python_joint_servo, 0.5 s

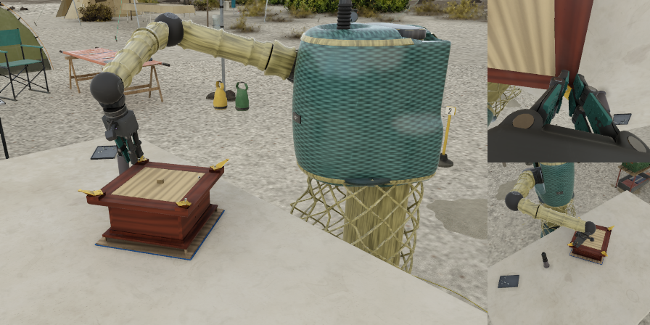R joints 109 17 68 87 -66 -94 17, 738 8 183, -22 -25 -94, 73 -68 1, 12. Torso joints 571. Base. Camera 788 1321 661, -27 -89 -37, -96 30 -1
arm.servo_j([1.896, 0.299, 1.192, 1.525, -1.146, -1.642, 0.301])
arm.gripper.move(0.012)
torso.move(0.571)
base.move(0.000, 0.000, 0.000)

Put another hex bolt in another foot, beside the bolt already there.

arm.servo_j([1.960, 0.442, 1.216, 1.583, -1.154, -1.614, 0.306])
